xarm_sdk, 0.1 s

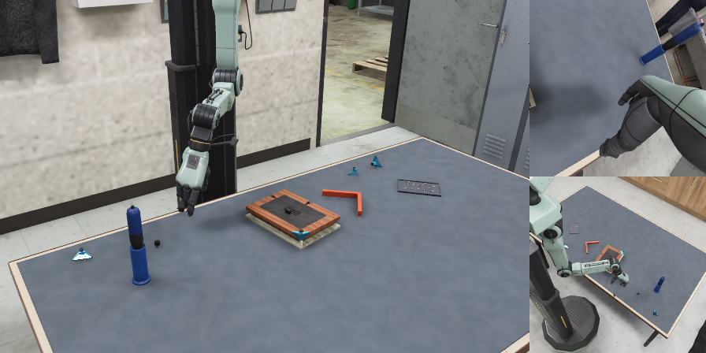R 361 -288 74, -30 11 -95, 60 -75 -28, 64, tips 20 -3 149, 20 109 150, 8 52 89, -13 49 80. Base. Camera 1615 -898 836, -74 51 -44, 56 83 1
arm.set_servo_cartesian([360.8, -287.8, 73.6, -163.4, 9.2, 41.6])
arm.set_gripper_position(475)
arm.move_thumb(19.7, -2.7, 148.9)
arm.move_index(19.9, 109.1, 150.2)
arm.move_middle(8.3, 52.4, 89.2)
arm.move_ring(-13.2, 48.6, 80.1)
base.move(0.0, 0.0, 0.0)

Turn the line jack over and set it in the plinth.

arm.set_servo_cartesian([354.5, -289.9, 74.8, -165.4, 7.1, 49.9])
arm.set_gripper_position(373)
arm.move_thumb(19.7, 7.9, 148.8)
arm.move_index(19.9, 99.0, 145.0)
arm.move_middle(8.3, 52.4, 88.6)
arm.move_ring(-13.3, 48.9, 79.4)
base.move(-0.1, 0.0, 0.0)
